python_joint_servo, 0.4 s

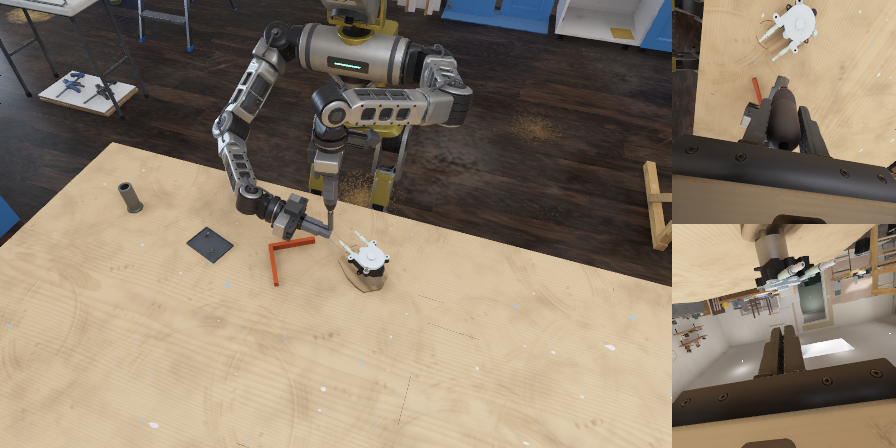R joints 55 17 -59 67 -57 52 -77, 527 83 157, 0 97 -22, -100 0 -1, 4. L joints 106 18 -86 67 -80 104 -31, 524 95 311, 2 -1 -100, 99 16 2, 32. Torso joints 367. Base. Camera 1172 332 1002, -61 -21 -76, -32 95 -1
right.servo_j([0.961, 0.293, -1.022, 1.163, -0.988, 0.910, -1.343])
right.gripper.move(0.004)
left.servo_j([1.854, 0.319, -1.494, 1.161, -1.398, 1.813, -0.538])
left.gripper.move(0.032)
torso.move(0.367)
base.move(0.000, 0.000, 0.000)

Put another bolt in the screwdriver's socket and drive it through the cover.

right.gripper.move(0.016)
left.servo_j([1.854, 0.317, -1.493, 1.156, -1.394, 1.818, -0.540])
left.gripper.move(0.022)
